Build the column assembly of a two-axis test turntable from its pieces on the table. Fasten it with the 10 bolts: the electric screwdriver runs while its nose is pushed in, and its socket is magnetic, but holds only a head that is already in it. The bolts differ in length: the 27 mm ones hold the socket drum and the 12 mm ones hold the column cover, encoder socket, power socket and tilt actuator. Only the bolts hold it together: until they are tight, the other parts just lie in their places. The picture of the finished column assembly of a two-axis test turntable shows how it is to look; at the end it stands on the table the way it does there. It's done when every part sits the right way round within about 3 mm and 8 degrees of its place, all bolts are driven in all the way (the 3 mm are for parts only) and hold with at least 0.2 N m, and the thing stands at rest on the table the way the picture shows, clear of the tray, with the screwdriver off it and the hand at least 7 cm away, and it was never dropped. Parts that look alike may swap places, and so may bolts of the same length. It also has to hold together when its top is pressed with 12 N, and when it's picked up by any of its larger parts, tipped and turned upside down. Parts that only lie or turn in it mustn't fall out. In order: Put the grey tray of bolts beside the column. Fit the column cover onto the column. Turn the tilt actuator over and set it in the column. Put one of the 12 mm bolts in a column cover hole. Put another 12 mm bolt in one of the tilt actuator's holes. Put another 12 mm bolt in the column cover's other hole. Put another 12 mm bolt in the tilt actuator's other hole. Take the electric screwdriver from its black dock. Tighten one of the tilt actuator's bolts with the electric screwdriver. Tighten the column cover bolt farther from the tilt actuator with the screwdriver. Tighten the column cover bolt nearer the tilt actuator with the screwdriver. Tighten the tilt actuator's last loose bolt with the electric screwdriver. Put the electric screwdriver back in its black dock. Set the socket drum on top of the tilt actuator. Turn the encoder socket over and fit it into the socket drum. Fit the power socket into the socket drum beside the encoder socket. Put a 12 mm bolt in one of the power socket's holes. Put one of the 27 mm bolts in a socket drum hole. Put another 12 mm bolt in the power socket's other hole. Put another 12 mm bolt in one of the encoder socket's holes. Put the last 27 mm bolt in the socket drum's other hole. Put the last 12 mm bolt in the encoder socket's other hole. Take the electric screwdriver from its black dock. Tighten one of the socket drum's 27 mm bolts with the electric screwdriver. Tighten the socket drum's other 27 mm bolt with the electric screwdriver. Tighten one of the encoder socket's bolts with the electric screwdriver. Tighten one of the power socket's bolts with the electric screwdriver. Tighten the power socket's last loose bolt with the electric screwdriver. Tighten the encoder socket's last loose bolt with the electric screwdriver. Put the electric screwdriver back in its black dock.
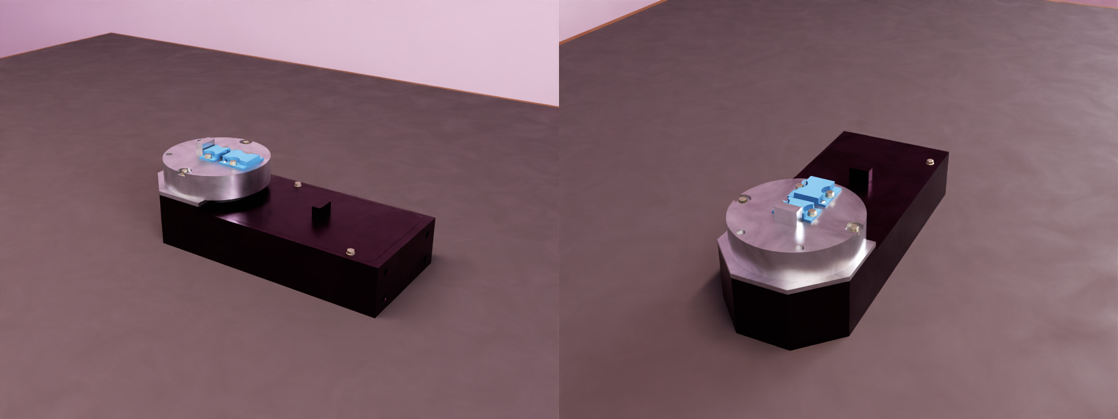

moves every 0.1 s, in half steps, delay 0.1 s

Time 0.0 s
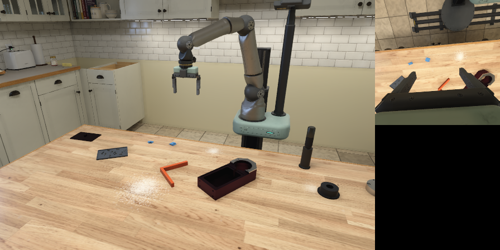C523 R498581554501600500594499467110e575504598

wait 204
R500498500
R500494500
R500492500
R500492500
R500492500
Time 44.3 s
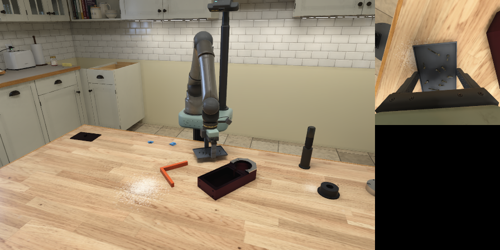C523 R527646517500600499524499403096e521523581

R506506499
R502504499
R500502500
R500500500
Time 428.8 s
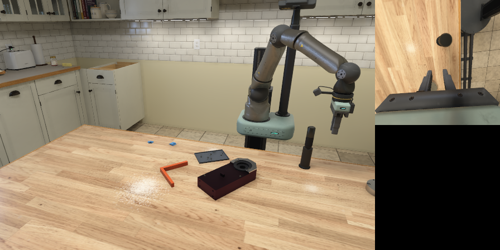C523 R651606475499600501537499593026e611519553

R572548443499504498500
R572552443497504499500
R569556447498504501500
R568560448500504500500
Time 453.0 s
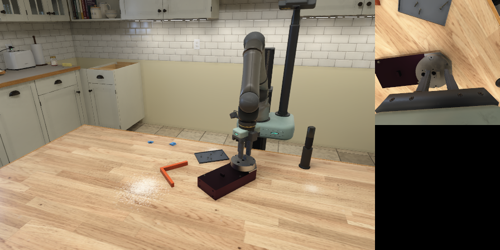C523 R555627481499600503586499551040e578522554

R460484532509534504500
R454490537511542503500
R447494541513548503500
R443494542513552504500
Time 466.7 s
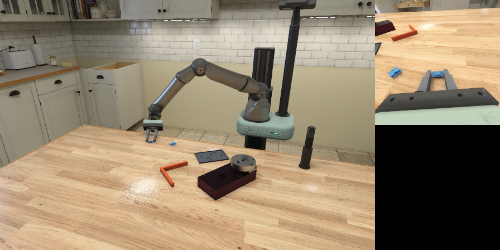C523 R448646557493549413400499507030e518556599

R521474485500494500500
R536466475500490500500
R553462464500484500500
R569462454500480500500
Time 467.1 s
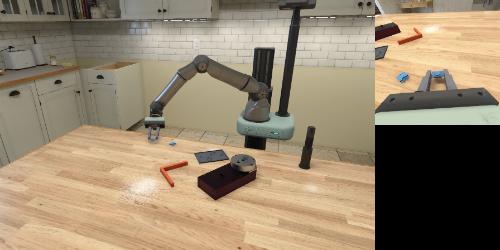C523 R455640553498549413400498501030e522549597

R577466449502478499500
R582470445502476499500
R582472445504476500500
R580476446513476503500e544458458
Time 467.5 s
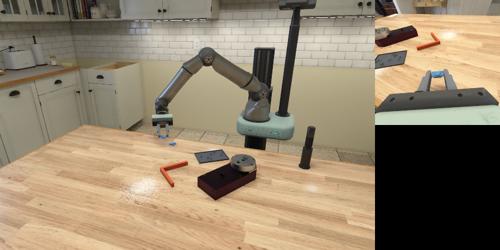C523 R474632540515551415402499482030e529539591

R578478447521476505500
R578480447526476507500
R577482448532478510500
R577486448536478513500
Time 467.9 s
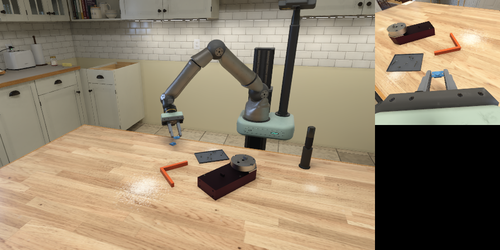C523 R490628529525565428406498466030e543528580

R577488448537478515500
R575486448539480518500
R577486448540480520500
R575488448539482523500
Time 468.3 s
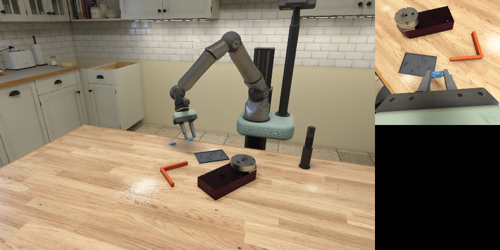C523 R509625516524587458414499449030e561520570

R571490450538484526500
R574490451538484526500
R574492451539486527500
R573494449539488527500
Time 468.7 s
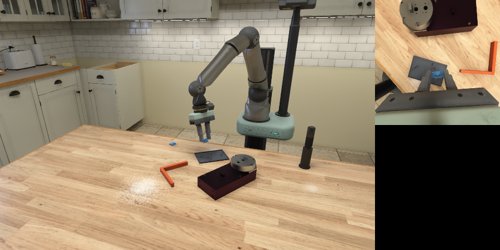C523 R526623505508599487421499439030e580517561

R573496449537492528500
R574498451535496529500
R574498451535498529500
R571504450534498527500
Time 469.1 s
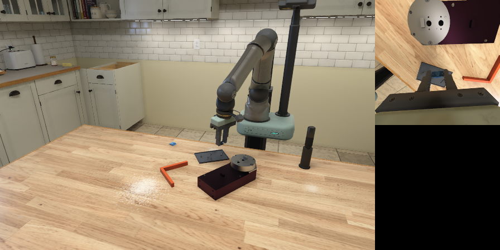C523 R541622495490599512424500435030e597522548

R566510453531500525500
R556512460524500521500
R545514470519500515500
R530516480512500510500
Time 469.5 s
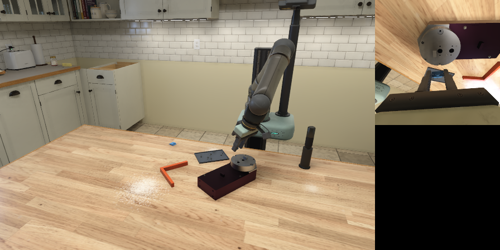C523 R555625484471590534424500435030e610533537

R517516489507500505500
R509510495
R502508499
R500508500500500500500
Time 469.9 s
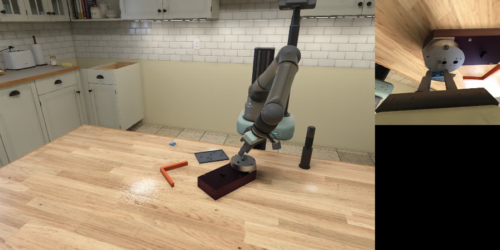C523 R558627483469588537424500435030e612537534

R500508500
hold
hold
hold
hold
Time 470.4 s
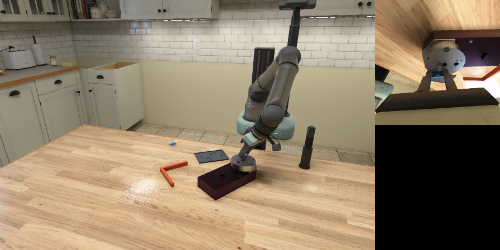C523 R558629483469588537424500435030e612537534

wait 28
R498502501
R498504501
R500506500
hold
R500502500
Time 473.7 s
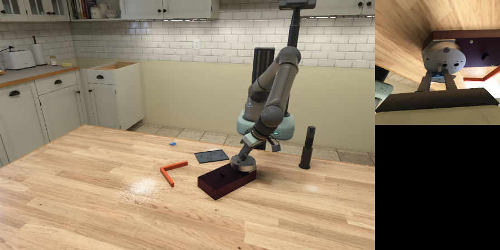C523 R558630483469588537424500435030e612537534

hold
hold
hold
hold
hold
hold
hold
hold
hold
hold
hold
hold
hold
hold
hold
hold
hold
hold
hold
hold
hold
hold
hold
hold
hold
hold
hold
hold
hold
hold
hold
hold
hold
hold
R500502500
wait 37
R500502500500500500515
R500502500500500500514
hold
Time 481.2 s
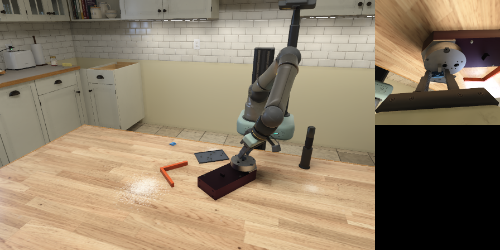C523 R558630483469587537424500435044e612538534

hold
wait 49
R501496502
R501490502499500498500
R498484501495500496500
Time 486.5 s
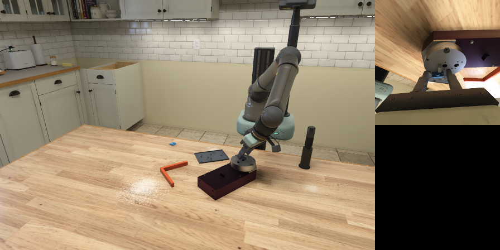C523 R558629483469588537424500435044e612537534

R498480501488500490500
R498478501478500484500
R498478501472500476500
R499484503464500469500
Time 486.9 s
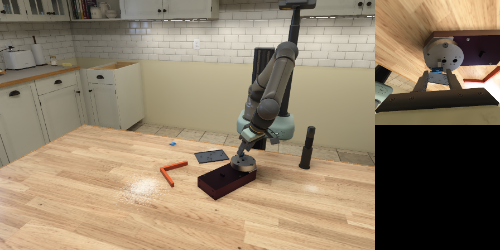C523 R557625483478594526424500435044e607528541

R497488504459500465483
R498488505459500465500
R497492504458500465500
R496494506457500464500
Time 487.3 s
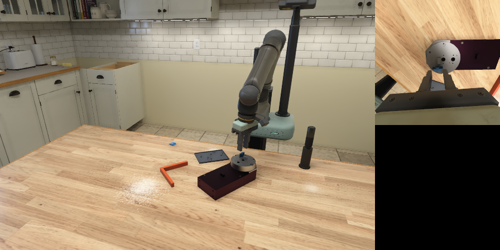C523 R557622484506599492424499435027e595518555

R495496507459498463500
R496498505459498465500
R497500504460500466500
R496502506460500466500
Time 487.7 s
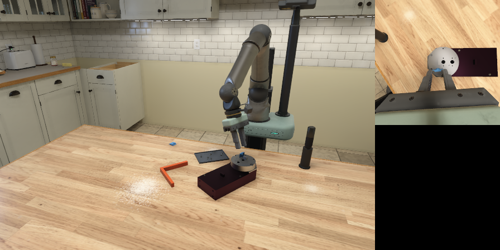C523 R556621486531587462424499435027e581515564

R496504506459498465500
R497506504459498465500
R497506504459500463500
R497508504459500463500
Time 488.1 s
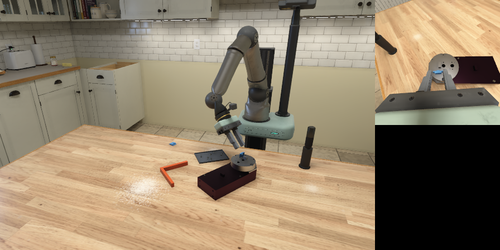C523 R555622487551560439424499435027e566519566

R495508503457500464500e420554485
R497510504457498464500
R499514503459498465500
R500516500465500466500
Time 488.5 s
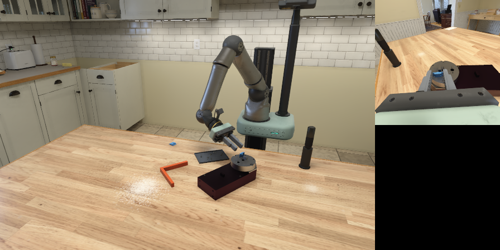C523 R554624488563523426424499435027e548533563

R501516497470500473500
R503516496480500483500
R504514495488500490500
R505508497
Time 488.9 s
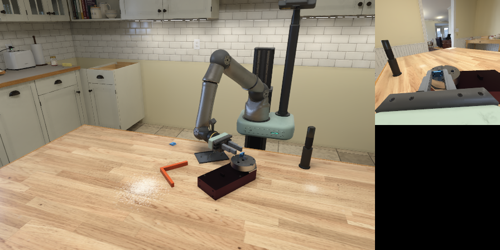C523 R554627487564502424424499435027e538545561

R505506497499498498500
hold
R502502499500500500500
hold
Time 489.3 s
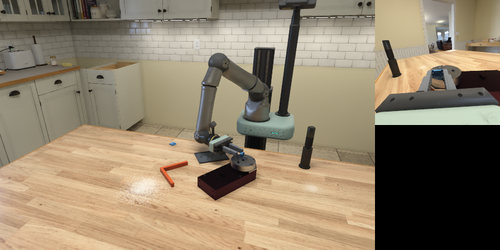C523 R555628487565500424424499435027e538546561

hold
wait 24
R501500497
R504500495
R506500495499502498500
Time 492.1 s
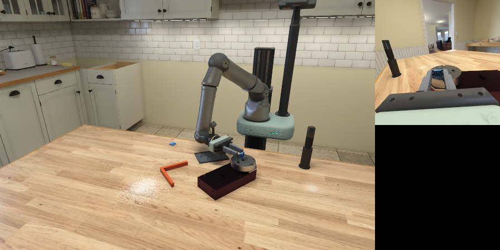C523 R555628486565500424424499435027e538546560

R505500493
R504500494
R503500496
hold
